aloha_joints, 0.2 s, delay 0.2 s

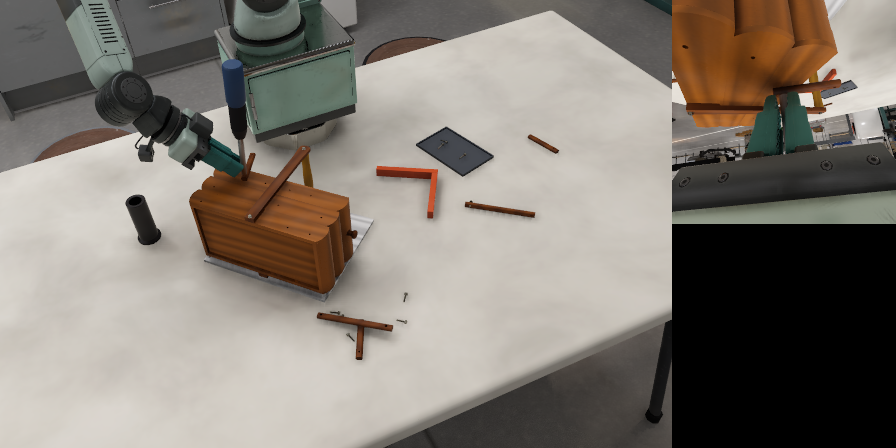R joints 90 55 52 117 -6 46 -114, 311 -213 187, 19 64 -74, -96 28 0, 10. Camera 1240 -337 920, -67 22 -70, 39 92 -8
[1.572, 0.957, 0.910, 2.047, -0.105, 0.802, -1.982, 0.11]

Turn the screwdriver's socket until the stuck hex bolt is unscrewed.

[1.458, 1.008, 0.910, 1.909, -0.212, 1.025, -2.090, 0.00]
